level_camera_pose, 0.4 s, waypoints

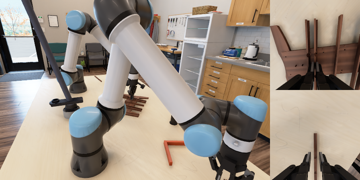R 319 463 366, 0 100 0, 72 0 -69, 22. L -8 478 1064, -3 100 2, -40 1 -92, 3. Camera 521, 1 37 93, 100 -3 0
R580616341500600500572500431022 L498619516497600502460501408003

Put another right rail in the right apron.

R580623341500600500573500431022 L498620516497600502460501408001
